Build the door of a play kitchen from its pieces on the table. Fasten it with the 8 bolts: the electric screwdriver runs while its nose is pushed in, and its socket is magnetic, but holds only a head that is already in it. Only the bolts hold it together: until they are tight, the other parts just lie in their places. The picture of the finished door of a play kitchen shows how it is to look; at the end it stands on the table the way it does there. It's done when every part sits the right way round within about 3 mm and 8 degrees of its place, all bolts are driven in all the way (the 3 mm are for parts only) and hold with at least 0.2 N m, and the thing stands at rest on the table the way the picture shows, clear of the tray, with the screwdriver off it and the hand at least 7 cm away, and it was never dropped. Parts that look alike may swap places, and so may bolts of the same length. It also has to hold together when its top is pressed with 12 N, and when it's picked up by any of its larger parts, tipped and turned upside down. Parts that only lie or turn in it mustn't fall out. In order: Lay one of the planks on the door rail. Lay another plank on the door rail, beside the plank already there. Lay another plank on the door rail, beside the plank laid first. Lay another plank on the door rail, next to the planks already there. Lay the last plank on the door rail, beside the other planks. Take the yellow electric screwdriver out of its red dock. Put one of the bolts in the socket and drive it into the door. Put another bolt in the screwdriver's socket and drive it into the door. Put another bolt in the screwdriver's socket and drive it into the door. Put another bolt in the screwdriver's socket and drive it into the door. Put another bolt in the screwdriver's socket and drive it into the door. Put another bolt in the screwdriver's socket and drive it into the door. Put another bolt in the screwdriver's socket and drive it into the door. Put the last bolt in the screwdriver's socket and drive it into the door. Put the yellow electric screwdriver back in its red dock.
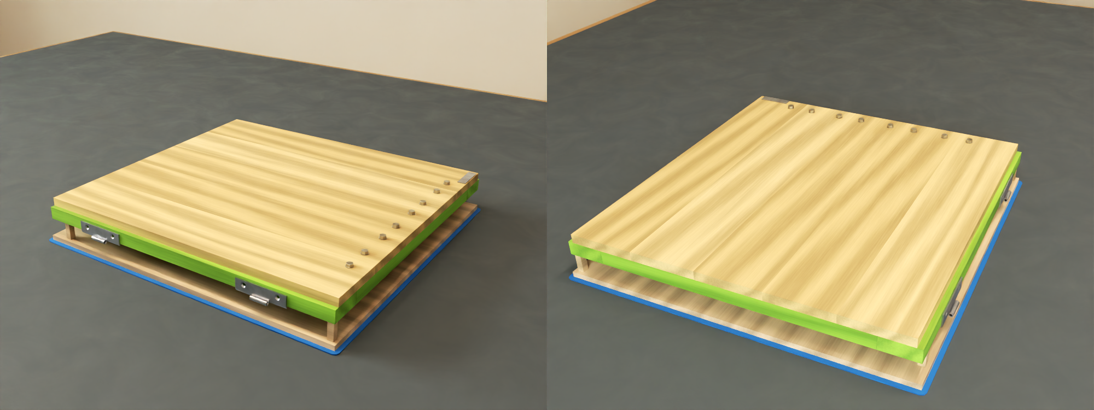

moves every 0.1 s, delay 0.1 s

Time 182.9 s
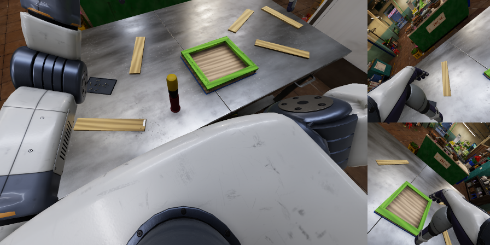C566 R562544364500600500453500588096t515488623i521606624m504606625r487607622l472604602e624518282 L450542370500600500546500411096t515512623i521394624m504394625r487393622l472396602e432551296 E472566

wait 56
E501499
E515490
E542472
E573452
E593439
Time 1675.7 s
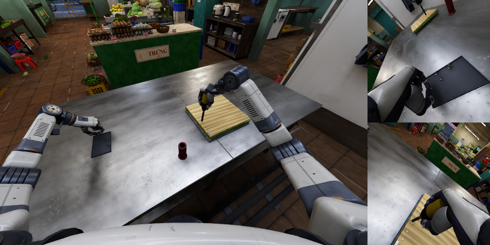C548 R526604372493600499448498585027t516524624i524565625m506566625r490543556l478542551e589597299 L375645356501600500410501457000t518460605i520447607m507455564r490458558l479459552e378594273 E500548

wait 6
Ri498488496
hold
hold
hold
hold
Rt501529490
hold
Li500503498
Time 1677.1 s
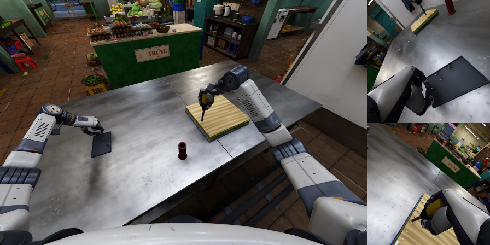C548 R526604372493600499448498585027t515524624i524565625m506567625r490543556l478542551e589597299 L375645356501600500410501457000t518460606i520447607m507455564r490458558l479459552e378594273 E500548

hold
hold
hold
hold
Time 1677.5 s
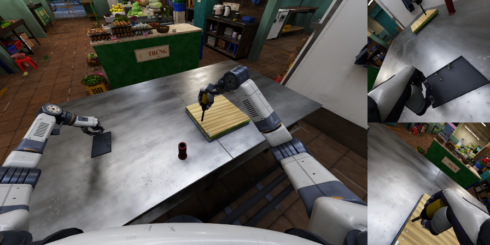C548 R526604372493600499448498585027t515524624i524565625m506567625r490543556l478542551e589597299 L375645356501600500410501457000t518460606i519447607m507455564r490458558l479459552e378594273 E500548

hold
hold
hold
hold
hold
hold
hold
Rm500486494
hold
hold
hold
hold
hold
hold
hold
hold
Rt502529490
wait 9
Rt503529490m499486494
hold
hold
hold
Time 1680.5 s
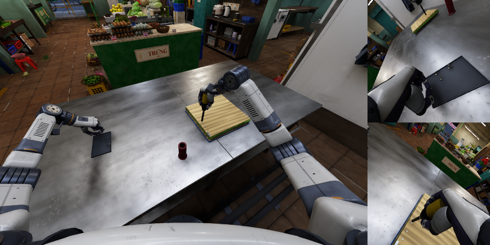C548 R525604372493600499448498585027t516524624i524565625m505566625r490543556l478542551e589597299 L375645356501600500410501457000t518460606i519447607m507455564r490458558l479459552e378594273 E500548

hold
hold
hold
hold
hold
hold
hold
hold
Rt502529490
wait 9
Rt501529490
hold
hold
hold
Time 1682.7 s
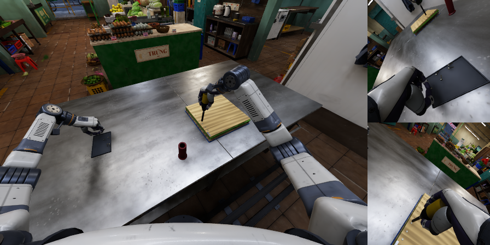C548 R526604372493600499448498585027t515524624i524565625m505566625r490543556l478542551e589597299 L375645356501600500410501457000t518460606i519447607m507455564r490458558l479459552e378594273 E500548

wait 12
Lt501498499
L500495500500499500500
R499498498500502502500 L502484500
R499496496500503504500 L506475499500498500500
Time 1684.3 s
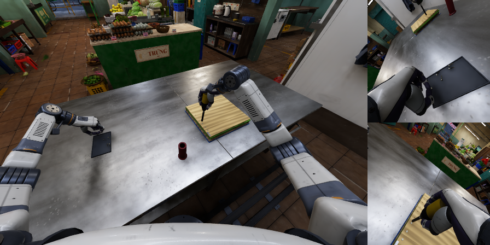C548 R525604372493600499448498585027t515524624i524565625m505566625r490543556l478542551e589597299 L375644356501600500410501456000t518460606i519447607m507455564r490458558l479459552e378594273 E500548

R499495495500504505500 L516474500499496499500
R498494495500505506500 L524479501498493498500
R497494494500506507500 L530483503498492498500
R497494494500506507500 L532486503498491498500
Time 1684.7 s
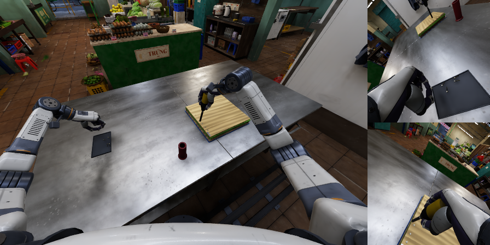C548 R524602370484599499455493589027t515524624i524565625m505566625r490543556l478542551e590600297 L384633356503600498414502448000t518460606i519447607m507455564r490458558l479459552e376593269 E500548

R498494494500506507500 L533488502498491498500
R497494494500506507500 L533488503498492498500
R497494494499507507500 L533489504498492497500
R497495494499507507500 L532489504499491497500
